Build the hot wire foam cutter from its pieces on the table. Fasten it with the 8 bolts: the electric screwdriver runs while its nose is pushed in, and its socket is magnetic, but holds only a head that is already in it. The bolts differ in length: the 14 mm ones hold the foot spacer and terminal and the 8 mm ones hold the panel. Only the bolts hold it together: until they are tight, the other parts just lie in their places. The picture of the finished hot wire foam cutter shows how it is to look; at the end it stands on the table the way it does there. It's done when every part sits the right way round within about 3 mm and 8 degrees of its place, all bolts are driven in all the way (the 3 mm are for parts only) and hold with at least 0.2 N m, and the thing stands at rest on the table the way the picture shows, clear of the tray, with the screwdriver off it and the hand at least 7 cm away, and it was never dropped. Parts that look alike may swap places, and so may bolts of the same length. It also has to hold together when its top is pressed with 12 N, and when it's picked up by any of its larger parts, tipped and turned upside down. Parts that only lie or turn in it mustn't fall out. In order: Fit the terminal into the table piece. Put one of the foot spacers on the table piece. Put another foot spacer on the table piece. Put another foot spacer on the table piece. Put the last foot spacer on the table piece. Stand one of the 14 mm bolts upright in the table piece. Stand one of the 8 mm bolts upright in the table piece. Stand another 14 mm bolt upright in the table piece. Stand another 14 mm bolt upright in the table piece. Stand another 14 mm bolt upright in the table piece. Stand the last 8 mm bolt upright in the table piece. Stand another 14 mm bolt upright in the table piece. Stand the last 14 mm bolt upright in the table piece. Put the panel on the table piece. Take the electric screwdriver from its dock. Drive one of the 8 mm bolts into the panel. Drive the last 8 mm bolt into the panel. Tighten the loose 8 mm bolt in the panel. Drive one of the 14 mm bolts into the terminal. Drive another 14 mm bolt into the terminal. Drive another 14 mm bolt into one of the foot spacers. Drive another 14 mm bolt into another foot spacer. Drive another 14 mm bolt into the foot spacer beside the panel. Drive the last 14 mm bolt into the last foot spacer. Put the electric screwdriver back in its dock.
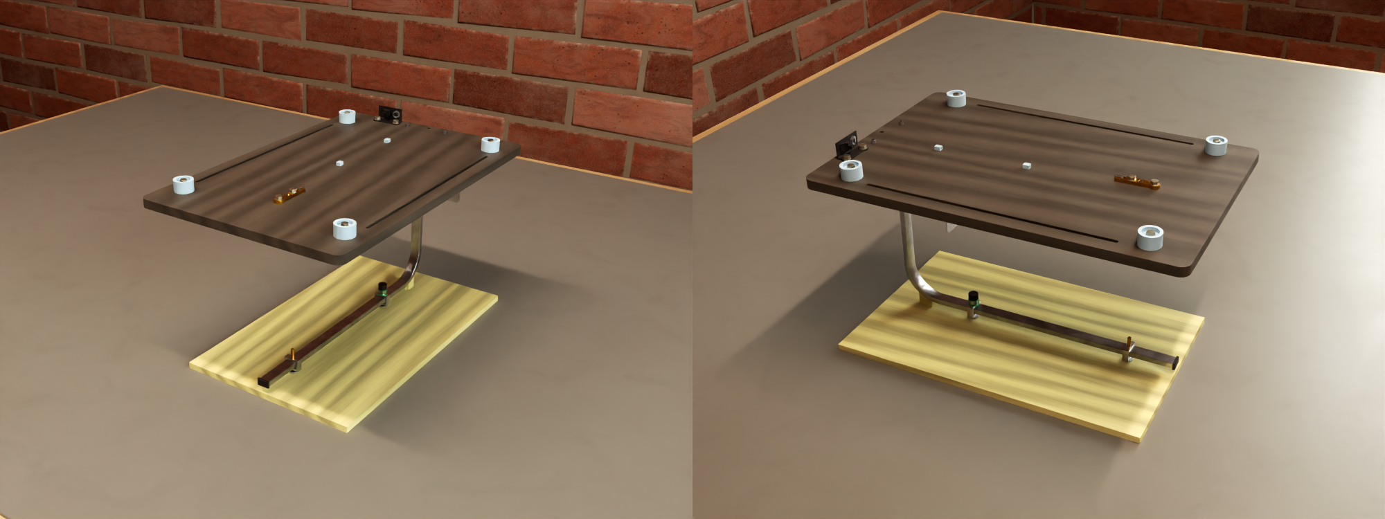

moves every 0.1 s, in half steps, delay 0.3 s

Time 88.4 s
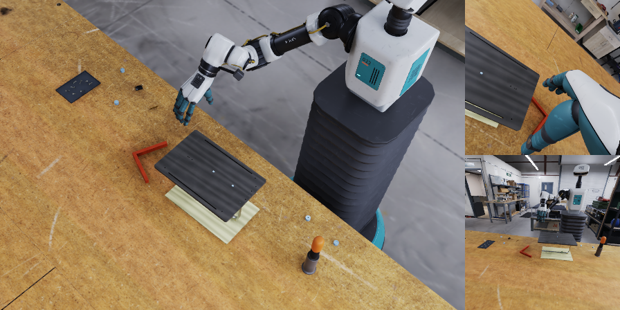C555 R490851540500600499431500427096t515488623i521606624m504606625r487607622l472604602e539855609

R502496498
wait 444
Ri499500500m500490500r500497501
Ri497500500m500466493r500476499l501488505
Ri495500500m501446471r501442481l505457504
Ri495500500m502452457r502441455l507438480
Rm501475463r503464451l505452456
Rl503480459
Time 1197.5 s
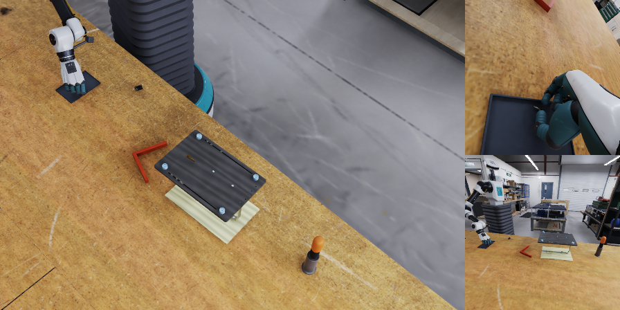C555 R373926623502600497539497408003t518534606i518560608m506544574r490540566l478539559e339844715

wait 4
R502498500
R502500500
hold
R504500502
hold
R502500500
R500500500
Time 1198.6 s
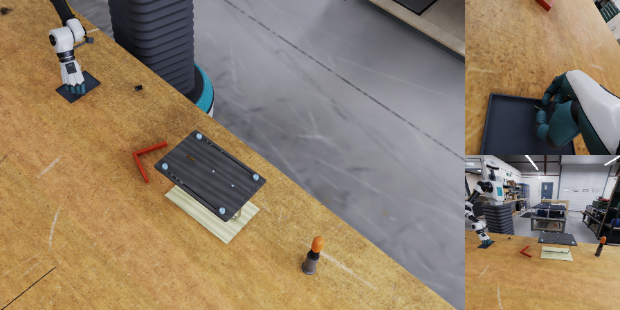C555 R373927623502600497539497408003t518534606i518560608m506544574r490540566l478539559e339844715

R502500500
R502502500i499500500
hold
R502496500i499501501
R500496502
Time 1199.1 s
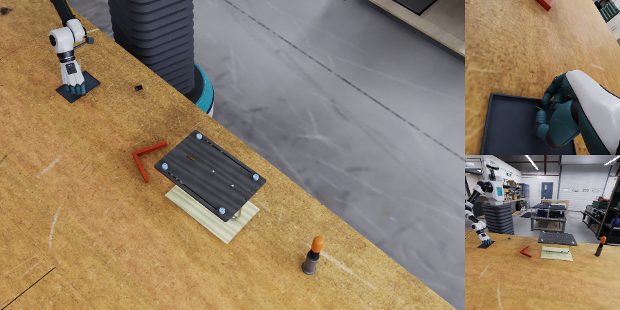C555 R373927623502600497539496408003t518534606i519560607m506544574r490540566l478539559e340845715

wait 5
Ri500501500
R500498504
R499498508
R497498510
R497500512
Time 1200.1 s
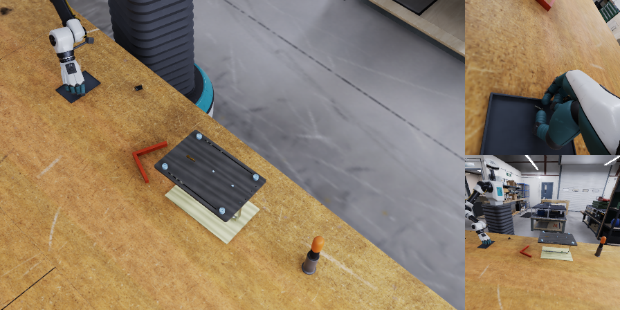C555 R373927623502600497539496408004t518533606i518561608m506544574r490540566l478539559e340845715

R497500510i500499500
R499500508
R499498508
R499496510
R497496510
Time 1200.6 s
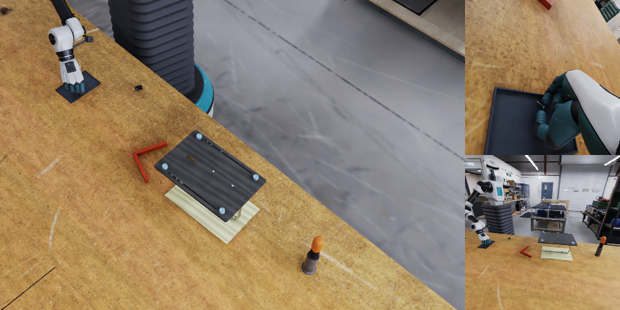C555 R372928625502600497539497408004t518533606i518561608m506544574r490540566l478539559e338844716

R499492508
R502482502
R504470496
R502462496t500502499i500498499m500500498r500500499l501500499
R502460496m500500497r500500497l501500498
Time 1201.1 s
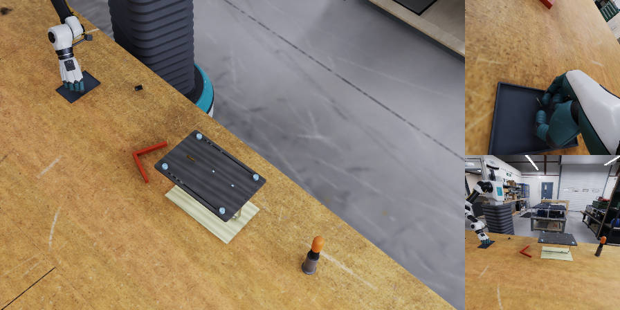C555 R371927628502600497539497408004t518533606i518561608m506544574r490540566l478539559e337842718

R500474500i500498499m500500497l501500497
R502488500m500500497r500500497
Ri500499500m500500497l500501498
Rt500501500r499501498
Ri500499500
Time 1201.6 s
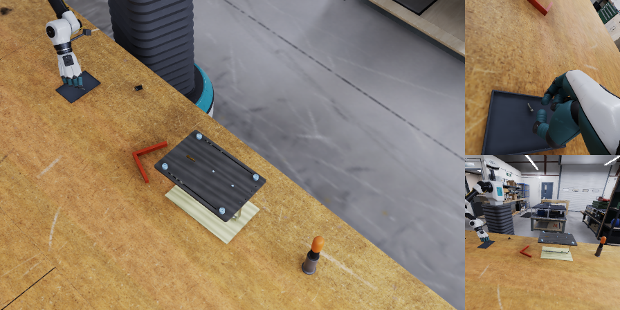C555 R371920627502600497539497408001t518535605i518559607m506544571r491540563l479539557e331835715

Rt500501500i500499500
Rt500501500i500499500
Ri500499500
Rt500499501i500501501m500500506r500499505l500499505
Rt500499501
Rl500499503
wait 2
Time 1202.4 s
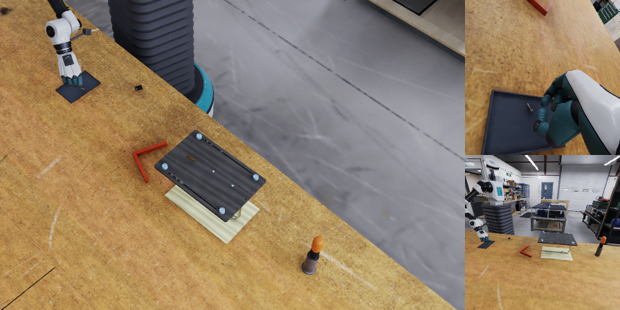C555 R371920627502600497539497408000t518536606i519557607m506543570r490540562l479540556e331835715

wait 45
R502490500500502502500
R502474500502506502500
R502466500502512502500
R504476498502522502500
R504490500504530502500
R506496499504536502500
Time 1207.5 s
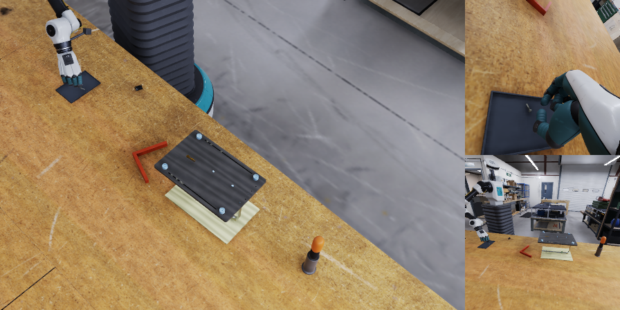C555 R371918627501600498537497407000t518536606i519558608m506543574r490540566l478539559e330833714

R506498501502538502500
R504500502500538502500
R504500502498538500500
R504500500498538500500
R504500500498536500500
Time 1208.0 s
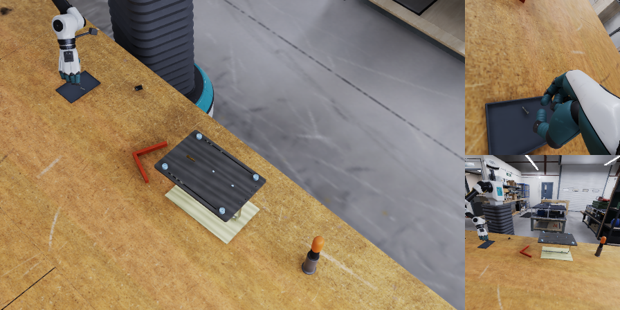C555 R371916627500600500513500401000t518536606i519558608m506543574r490540566l478539559e332836716

R504502500498532500500
R504506502498526500500
R504508502498518500500
R502512502498512502500
R502514500
